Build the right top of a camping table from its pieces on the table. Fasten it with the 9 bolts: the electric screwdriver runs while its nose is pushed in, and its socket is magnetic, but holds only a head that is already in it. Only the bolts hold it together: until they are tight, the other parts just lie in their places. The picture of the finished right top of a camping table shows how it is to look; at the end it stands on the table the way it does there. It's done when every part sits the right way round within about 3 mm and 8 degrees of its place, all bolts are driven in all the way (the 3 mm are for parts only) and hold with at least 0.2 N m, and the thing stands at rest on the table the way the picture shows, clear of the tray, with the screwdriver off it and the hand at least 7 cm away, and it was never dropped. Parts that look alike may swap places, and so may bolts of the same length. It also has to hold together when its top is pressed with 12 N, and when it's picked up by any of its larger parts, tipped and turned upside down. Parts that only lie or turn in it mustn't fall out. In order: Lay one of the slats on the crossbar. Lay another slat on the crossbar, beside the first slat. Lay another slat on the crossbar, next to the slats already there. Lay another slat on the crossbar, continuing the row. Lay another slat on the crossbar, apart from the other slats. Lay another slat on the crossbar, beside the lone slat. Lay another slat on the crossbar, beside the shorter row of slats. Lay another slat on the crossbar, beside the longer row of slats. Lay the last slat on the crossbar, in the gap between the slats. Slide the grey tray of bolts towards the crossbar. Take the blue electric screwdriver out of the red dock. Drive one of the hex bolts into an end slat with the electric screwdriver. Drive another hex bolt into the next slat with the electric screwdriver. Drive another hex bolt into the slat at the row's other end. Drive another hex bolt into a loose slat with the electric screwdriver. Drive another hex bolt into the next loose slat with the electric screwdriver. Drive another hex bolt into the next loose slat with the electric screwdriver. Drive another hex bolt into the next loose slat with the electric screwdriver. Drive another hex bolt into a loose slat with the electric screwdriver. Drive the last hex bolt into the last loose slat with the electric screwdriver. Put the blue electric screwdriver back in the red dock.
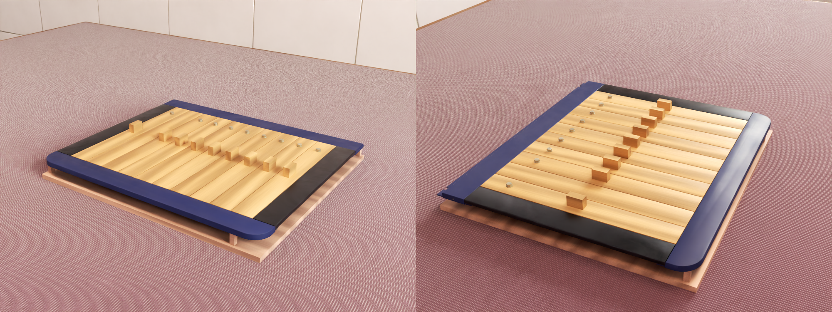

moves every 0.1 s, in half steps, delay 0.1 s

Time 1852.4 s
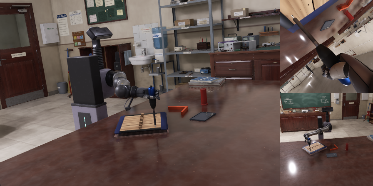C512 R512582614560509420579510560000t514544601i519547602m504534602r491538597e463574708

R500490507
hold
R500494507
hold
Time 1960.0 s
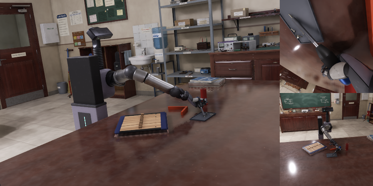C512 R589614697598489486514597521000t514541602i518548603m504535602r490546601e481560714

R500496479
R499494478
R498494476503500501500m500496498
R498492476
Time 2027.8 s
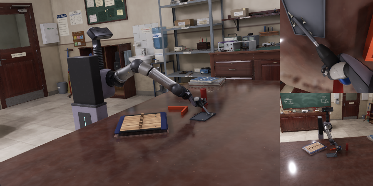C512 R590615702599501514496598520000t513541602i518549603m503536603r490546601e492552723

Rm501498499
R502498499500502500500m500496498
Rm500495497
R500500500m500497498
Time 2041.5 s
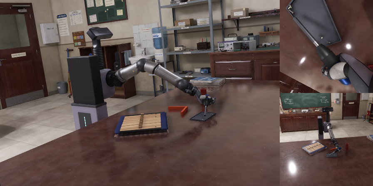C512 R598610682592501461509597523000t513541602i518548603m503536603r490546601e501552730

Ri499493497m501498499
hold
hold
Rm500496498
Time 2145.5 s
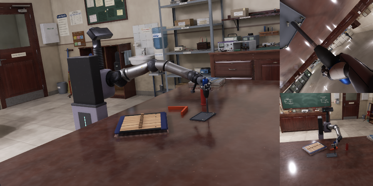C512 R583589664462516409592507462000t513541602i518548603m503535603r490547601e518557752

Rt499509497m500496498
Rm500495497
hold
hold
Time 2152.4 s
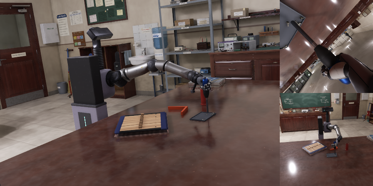C512 R583589664462516409592507462000t513540602i518548603m504536603r490547601e518557752

R507506489
R504512491
R496510498
R490506503
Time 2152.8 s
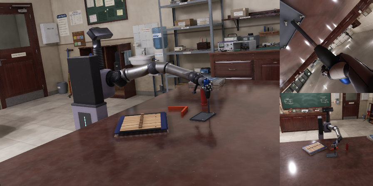C512 R584590662461515409592507461000t513540602i518548603m504536603r490547601e518561749

R485502506
R482498508
R480496505
R477496504500500500500
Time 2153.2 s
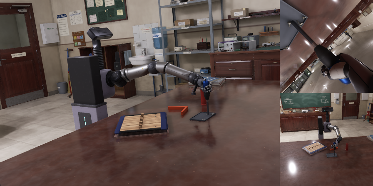C512 R583591663461515409592507462000t513540602i518548603m504536603r490547601e519560751

R478496501
R478494499
R480494498
R481494495
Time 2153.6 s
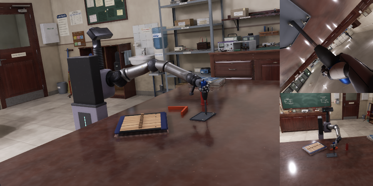C512 R579591663461514409592507462000t513540602i518548603m504536603r490547601e519556753

R482496492
R483498491
R484498488
R486498487
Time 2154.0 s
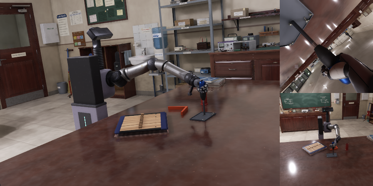C512 R577591661461514409592507462000t513540602i518548603m504536603r490547601e518555754

R489496485
R491498484
R496496486
R497496488
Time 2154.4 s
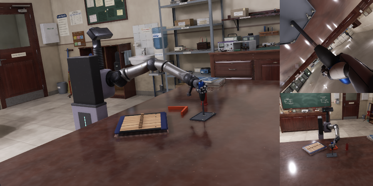C512 R575591659461514409592507462000t513540602i518548603m504536603r490547601e518555753

R499496491
R500496493
R501492497
R498486501
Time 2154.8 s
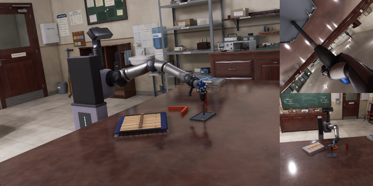C512 R575591657461514409592507462000t513540602i518548603m504536603r490547601e518557751

R500482504
R506480506
R514482508
R519484510
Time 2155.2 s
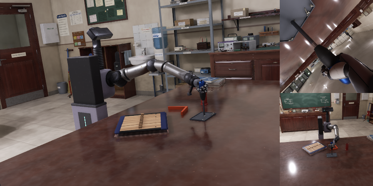C512 R576589656461514409592507462000t513540602i518548603m504536603r490547601e517556750

R516488507
hold
hold
hold
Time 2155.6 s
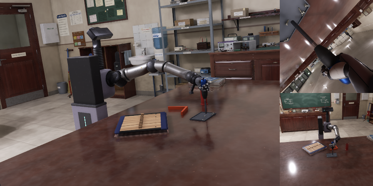C512 R579588657461514409592507461000t513540602i518548603m504536603r490547601e517558749

hold
hold
hold
hold
R498496504
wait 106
Rm500499500
hold
hold
hold
Rt499509496
hold
hold
hold
hold
hold
hold
hold
hold
hold
hold
hold
hold
hold
Rm500498499
hold
Rm500499499
hold
Rm500500501
hold
Rm500499500
hold
hold
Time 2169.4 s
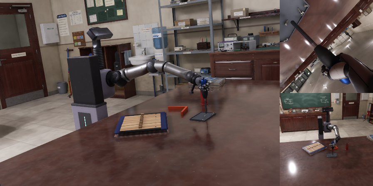C512 R579588657461514409592507462000t513541602i518548603m503536603r490547601e517558749

hold
Rm501500500
hold
Rm501499500
Rm500496498
hold
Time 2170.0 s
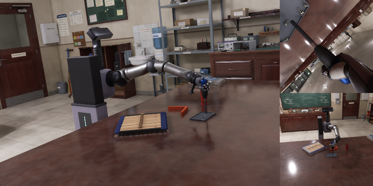C512 R579588657461514409592507462000t513541602i518548603m504537604r490547601e517558749

hold
Rm501501501
hold
Rm501500500
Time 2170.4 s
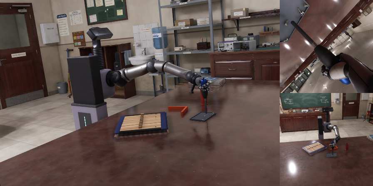C512 R579588657461514409592507462000t513541602i518548603m503536603r490547601e517558749

Rm501496498
Rm500495497
hold
Rm500494496
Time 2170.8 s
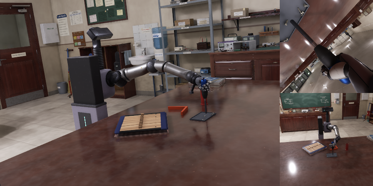C512 R579588657461514409592507462000t514541602i518548603m505536604r490547601e517558749

Rm500495497
Rm500497498
Rm500500501
hold
hold
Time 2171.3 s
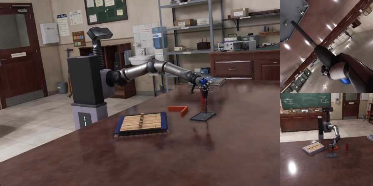C512 R579588657461514409592507462000t513541602i518548603m503536604r490547601e517558749

Rm501498499
Rm501498498
Rm501497498
Rm500496497
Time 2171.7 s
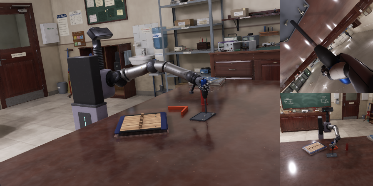C512 R579588657461514409592507462000t513541602i518548603m504536604r490547601e517558749

Rm500495497
hold
Rm500499500
Rm500497499
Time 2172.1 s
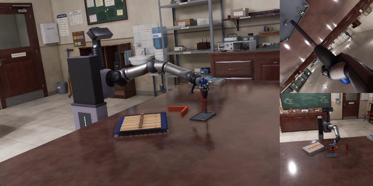C512 R579588657461514409592507462000t513541602i518548603m504536603r490547601e517558749

hold
Rm501499499
Rm501500500
hold
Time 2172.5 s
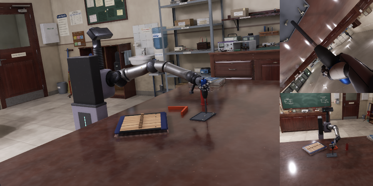C512 R579588657461514409592507462000t513541602i518548603m504536603r490547601e517558749

Rm500496498
Rm500495497
Rm500496498
Rm500499499
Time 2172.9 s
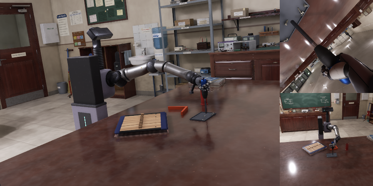C512 R579588657461514409592507462000t513541602i518548603m504536603r490547601e517558749

Rm500497498
Rm501500501
Ri499493498
Rm501499500
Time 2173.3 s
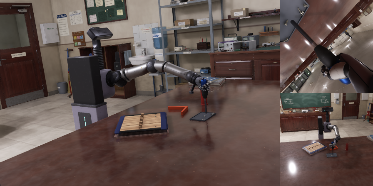C512 R579588657461514409592507462000t513541602i518548603m503536603r490547601e517558749

Rm500496497
Rm500495496
Ri500493497m500497498
Rm501500500
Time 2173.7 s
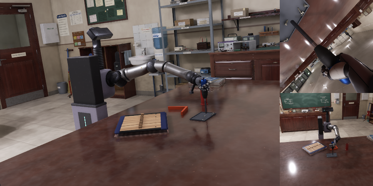C512 R579588657461514409592507462000t513541602i518548603m504535602r490547601e517558749

Rm500497499
Rm500499500
Ri499494498m500497499
Rm501499500
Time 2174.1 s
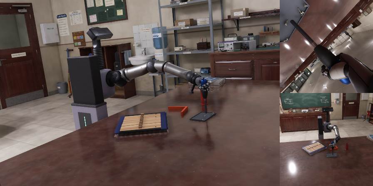C512 R579588657461514409592507462000t513541602i518548603m503536603r490547601e517558749

R499496503t500511495i499492497m501498499
R505486509502496496500t502523487i499485493m501495497r500498499
R516474516506490494500t502526484i499483491m501491493r500497499
R536452530510478490500i497485492m501490493
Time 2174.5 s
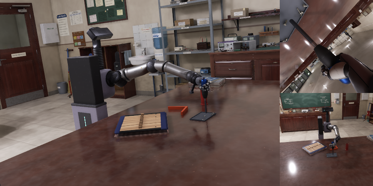C512 R580587658462515409592507462000t514542601i521547603m504536603r490546601e517558749

R554432545514470485500t502523486i497487494
R566416554517462481500i498485493m501495498r500499500
R568408558518460480500t503519489i495493497m501495498r500498499
R563404553519460477500i497490496r500497499
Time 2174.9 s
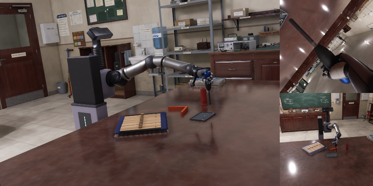C512 R589577664479524405598501479000t512546599i518544601m504532600r490544600e516551751

R554404550521460476500t506519489i500487493m500498500r500499500
R542404545522462474500t505518490i499488494m500499500
R532406544523462473500m500497499
R522420543526464473500m500497499r500498500
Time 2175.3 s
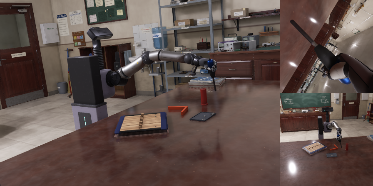C512 R598563672503536407599490500000t510546599i516543601m504531600r490543600e510543749

R514438545530466476500t508518490i501487494m500499501r500498499
R510462545534470478500r500497499
R506480550536470482500
R506500559539472487500i499489494
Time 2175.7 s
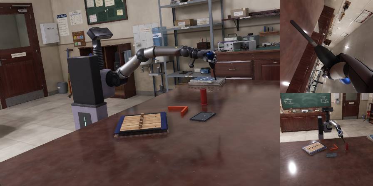C512 R602554679525549416596476515000t511545599i518543601m504531600r490541599e503537743

R506512570542470492500r500498499
R507526584542470497500i498490495
R508534593541470499500i497492496m500498498
R506538598540468502500t505517491m500497498r501498499
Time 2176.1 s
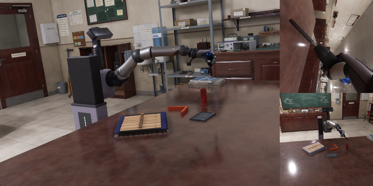C512 R603557690540564434591467523000t513546599i519542600m504532601r490540599e496537736

R502538603540468505500i498490495
R497536610538466506500i499489495m500498500
R493530620536464507500t508518490i500488494
R489528624535462508500
